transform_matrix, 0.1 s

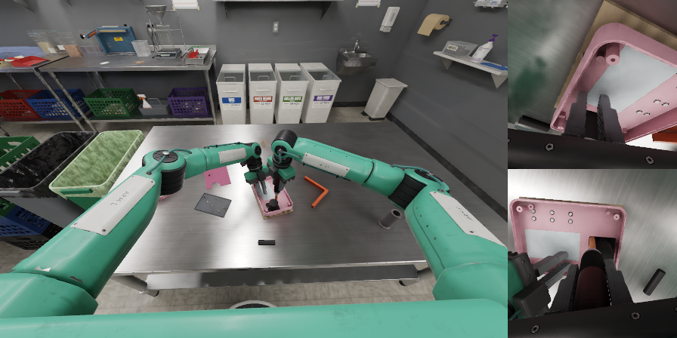R 580 -117 152, -1 0 -100, -86 -50 0, 30. L 622 -61 44, -43 -25 -87, 50 -87 0, 14. Base. Camera 136 -4 702, 70 -2 -72, -3 -100 0
right matrix: 0.502 -0.865 -0.006 0.580 -0.865 -0.502 0.002 -0.117 -0.004 0.004 -1.000 0.152; gripper: 0.030
left matrix: 0.751 0.499 -0.432 0.622 0.432 -0.867 -0.250 -0.061 -0.499 0.001 -0.867 0.044; gripper: 0.014
base: 0.000 0.000 0.000

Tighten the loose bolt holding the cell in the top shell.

right matrix: 0.501 -0.865 -0.003 0.580 -0.865 -0.501 0.005 -0.117 -0.006 0.000 -1.000 0.147; gripper: 0.010
